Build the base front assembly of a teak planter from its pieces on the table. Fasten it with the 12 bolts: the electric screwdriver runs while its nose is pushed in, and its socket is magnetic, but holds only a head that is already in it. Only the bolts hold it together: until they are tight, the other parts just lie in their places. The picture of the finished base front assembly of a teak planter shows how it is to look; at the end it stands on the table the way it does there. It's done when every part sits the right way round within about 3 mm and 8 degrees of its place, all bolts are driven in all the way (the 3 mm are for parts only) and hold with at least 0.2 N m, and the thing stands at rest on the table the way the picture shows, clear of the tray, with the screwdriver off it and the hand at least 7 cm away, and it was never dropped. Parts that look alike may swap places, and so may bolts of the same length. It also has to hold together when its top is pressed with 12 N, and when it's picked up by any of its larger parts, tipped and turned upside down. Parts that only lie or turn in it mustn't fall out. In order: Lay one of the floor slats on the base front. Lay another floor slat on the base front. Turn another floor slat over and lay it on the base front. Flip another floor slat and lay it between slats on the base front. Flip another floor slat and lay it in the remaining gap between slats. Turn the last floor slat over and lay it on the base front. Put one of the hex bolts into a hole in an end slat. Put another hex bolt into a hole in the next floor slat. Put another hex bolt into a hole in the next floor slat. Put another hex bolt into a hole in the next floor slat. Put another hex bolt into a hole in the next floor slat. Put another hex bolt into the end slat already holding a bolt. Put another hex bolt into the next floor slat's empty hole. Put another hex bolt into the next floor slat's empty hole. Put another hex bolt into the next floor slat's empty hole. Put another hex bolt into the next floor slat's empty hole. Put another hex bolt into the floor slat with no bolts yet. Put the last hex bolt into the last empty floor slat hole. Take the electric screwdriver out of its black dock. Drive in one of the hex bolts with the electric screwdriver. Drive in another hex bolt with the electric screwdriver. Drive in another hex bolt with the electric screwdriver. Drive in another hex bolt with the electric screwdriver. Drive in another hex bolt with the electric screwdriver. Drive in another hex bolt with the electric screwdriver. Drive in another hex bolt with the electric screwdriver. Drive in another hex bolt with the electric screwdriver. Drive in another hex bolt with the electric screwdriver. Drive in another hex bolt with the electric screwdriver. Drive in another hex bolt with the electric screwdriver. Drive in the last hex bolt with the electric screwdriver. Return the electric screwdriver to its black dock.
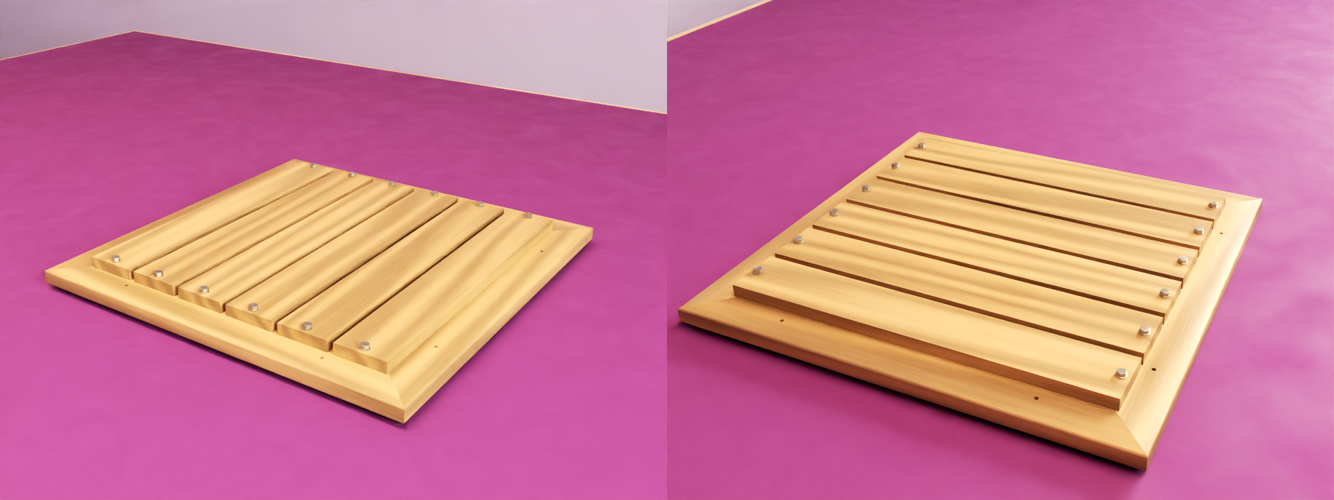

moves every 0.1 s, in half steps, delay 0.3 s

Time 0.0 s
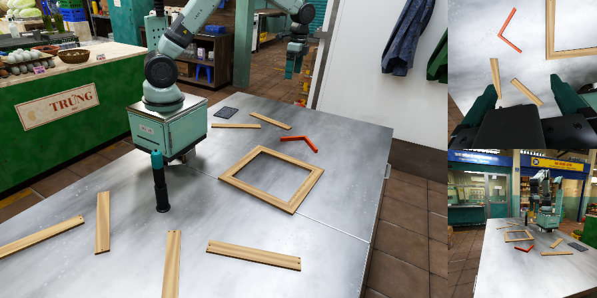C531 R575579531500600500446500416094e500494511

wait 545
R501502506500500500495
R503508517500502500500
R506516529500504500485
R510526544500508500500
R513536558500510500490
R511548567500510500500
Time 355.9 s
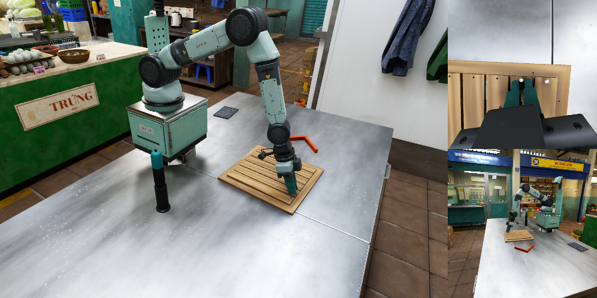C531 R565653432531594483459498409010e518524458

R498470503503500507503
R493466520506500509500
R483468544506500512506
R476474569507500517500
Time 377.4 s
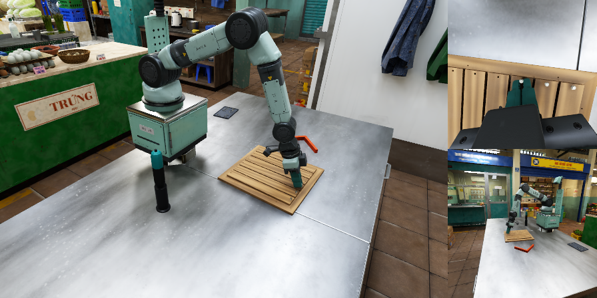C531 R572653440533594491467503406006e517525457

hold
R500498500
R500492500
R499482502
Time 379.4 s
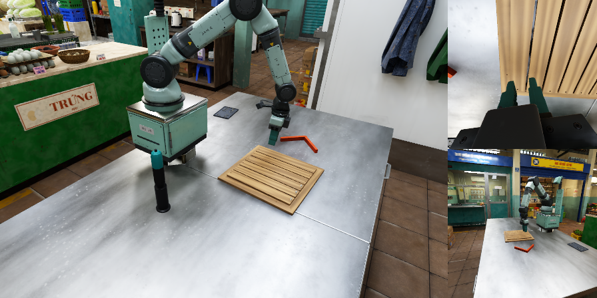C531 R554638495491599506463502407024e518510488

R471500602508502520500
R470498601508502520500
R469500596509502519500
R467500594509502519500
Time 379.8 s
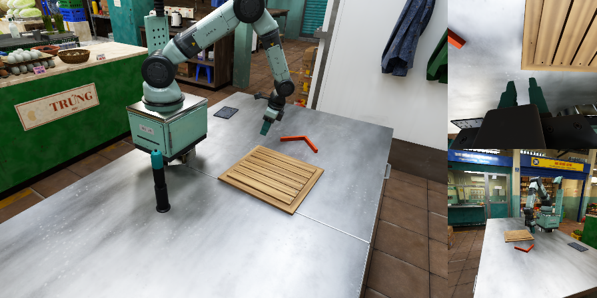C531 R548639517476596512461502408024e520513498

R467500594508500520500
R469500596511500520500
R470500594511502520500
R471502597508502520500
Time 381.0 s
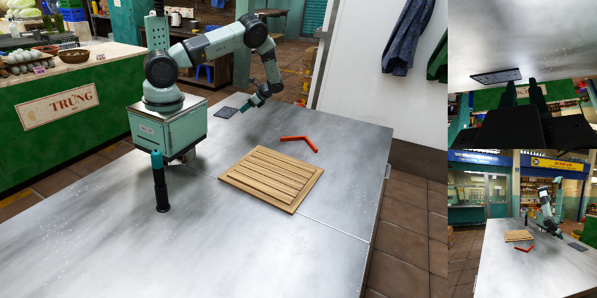C531 R528641582437572529458500409024e527536524

R470516594509502519500
R473520586510502517500
R478522573510502517500
R485524553507502515500
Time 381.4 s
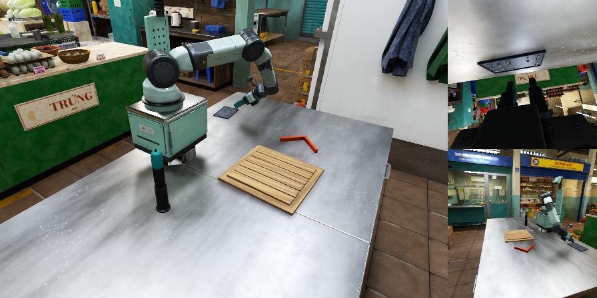C531 R521643604428560535456500410024e527551534

R492526529506502509500
R499522509504502505500
R500512500
hold
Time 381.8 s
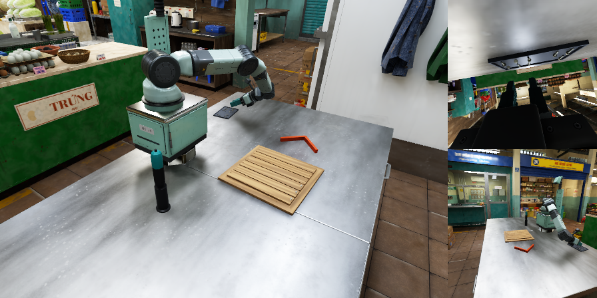C531 R517648617422550538456500410024e524568543

hold
hold
hold
hold
hold
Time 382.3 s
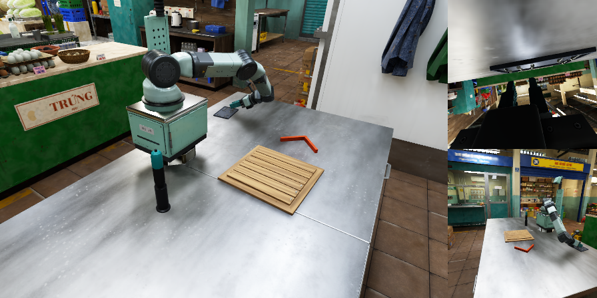C531 R516651618421548540455500411024e523573544

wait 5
R500504500500502500488
R500514500500506500500
R500520500499508502500
R502522501
R502520501498502499500
R498516499
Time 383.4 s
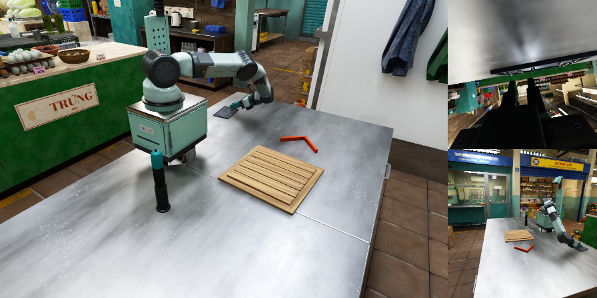C531 R516652618422548541453500412019e523573543

R500508500
R500504500
hold
R500502500500500500488
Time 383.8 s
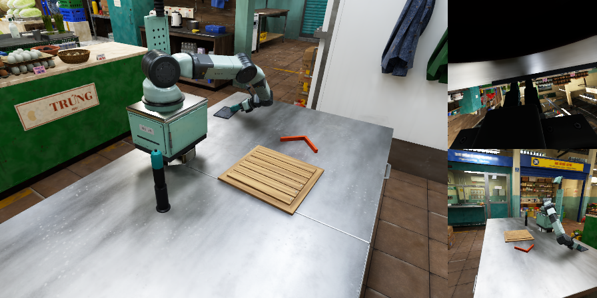C531 R516656618423548543451499413012e523576543

hold
hold
hold
hold
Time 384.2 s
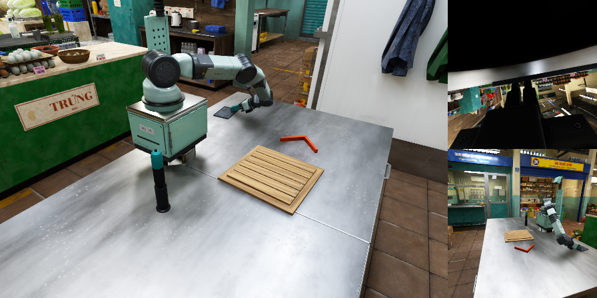C531 R516656618423548543451499413006e523577543

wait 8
R500498500
R500484500498500496500
R502466494497500493500
R509456474495500489500
R519452452492500487500
R528460429490500483500
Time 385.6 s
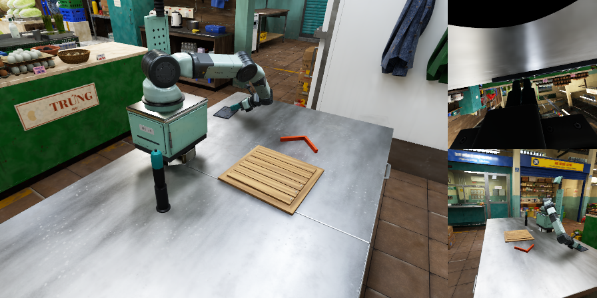C531 R516655618424549543451499413006e523575543

R532470417488498482500
R532476410488498482500
R530480409488498482500
R530484406488500482500
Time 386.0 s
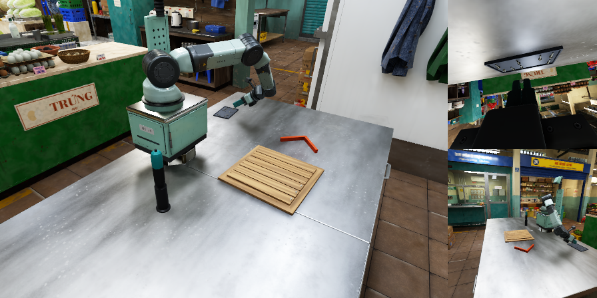C531 R521645606431560540450500413006e527556537

R531486402489500480500
R534488404489498480500
R536490408488498482500
R536494408488500482500
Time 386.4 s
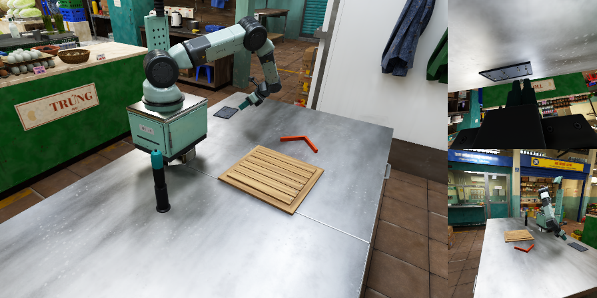C531 R528641585440572534450500413006e527539527

R535496409488500482500
R536494405488500482500
R536492405488498482500
R538494405489500480500
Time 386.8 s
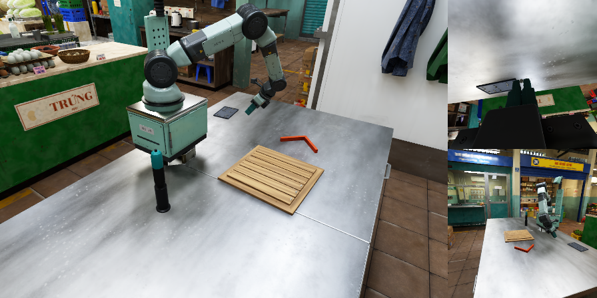C531 R535639568450582528451500413006e525527518

R539496407489500480500
R534496407488500482500
R533496408488500482500
R537498403488500482500
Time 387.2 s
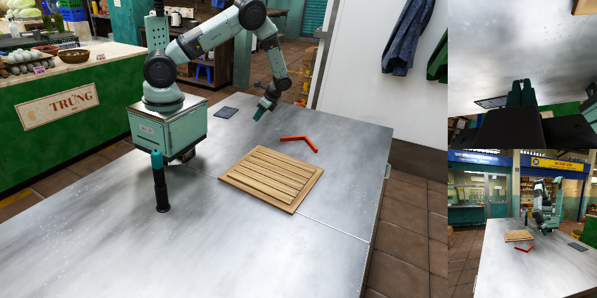C531 R543638547462590522451500413006e523519511

R538500402488500482500
R538498402489500480500
R538496402488500479500
R539498403487500481500
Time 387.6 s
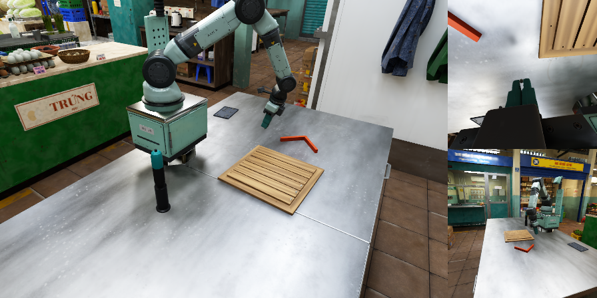C531 R552637523477596513451500413006e521514504

R538500409488498482500
R533502408489498480500
R530504406489500480500
R528504405488500482500
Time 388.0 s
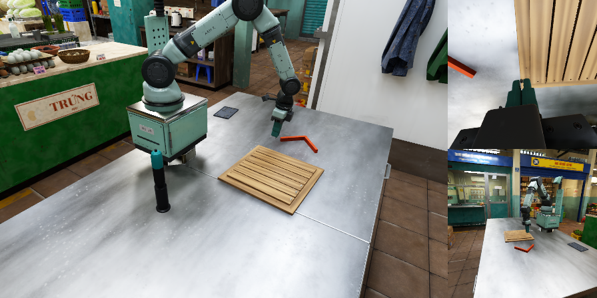C531 R560637502491599504451499413006e519511498

R531506402489500480500
R532508403489500480500
R533510401489500480500
R536510408489500480500
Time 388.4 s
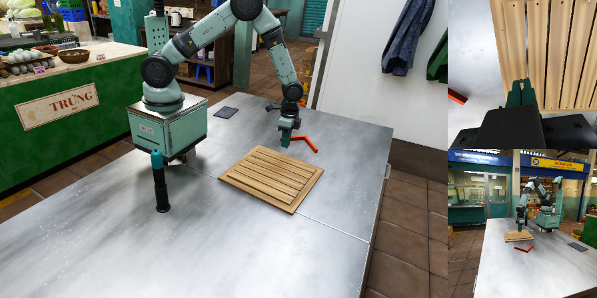C531 R567637481505600497452500412006e519511491

R537512413488500482500
R531512429490500483500
R523514443492500484500
R512518466494500488500
